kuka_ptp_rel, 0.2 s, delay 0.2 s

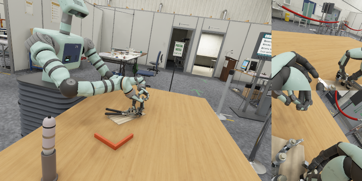R joints 59 31 -47 83 53 -74 55, 619 -80 43, 6 -2 -100, 94 35 5, 5, tips 13 31 104, 20 48 105, 5 48 105. L joints 46 13 -5 66 92 -70 27, 615 40 73, -22 -84 -50, -97 25 0, 4, tips 14 -27 91, 15 -52 92, 5 -36 62. Torso joints 206. Base. Camera 739 -945 449, -16 94 -30, 97 21 14

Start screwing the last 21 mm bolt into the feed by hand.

R: GRIP(14.1)
L: GRIP(4.5)
